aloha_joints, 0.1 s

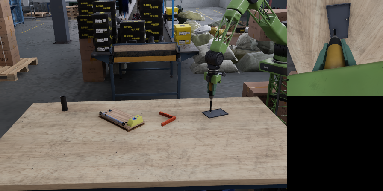R joints -1 47 101 0 30 7, 883 14 140, 2 -1 -100, 8 100 -1, 34. Torso joints 698. Base. Camera 2242 1248 845, -52 -77 -37, -82 57 -3
[-0.017, 0.828, 1.766, -0.006, 0.522, 0.114, 0.32, 0.698, 0.000, 0.000, 0.000]

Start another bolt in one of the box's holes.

[-0.017, 0.819, 1.764, -0.004, 0.534, 0.111, 0.23, 0.698, 0.000, 0.000, 0.000]
